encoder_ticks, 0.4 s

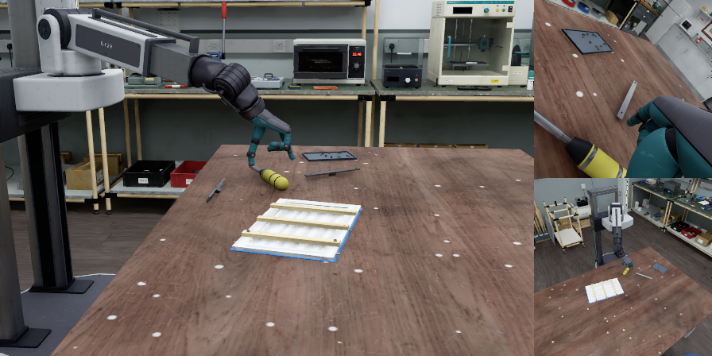R joints 31 79 113 36 -63 -73, 639 -228 827, 0 0 -100, 87 50 0, 65, tips 15 -10 122, 15 104 118, 6 37 87, -9 32 80, -18 32 71. Torso joints 645. Base. Camera 753 -1671 1165, -9 96 -26, 100 9 0
2396,2942,113,2454,1330,1222,65,15,-10,122,15,104,118,6,37,87,-9,32,80,-18,32,71,645,0,0,2048

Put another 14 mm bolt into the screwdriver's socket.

2356,2940,104,2422,1379,1306,50,15,3,122,15,93,121,6,36,87,-9,31,78,-17,32,71,645,0,0,2048
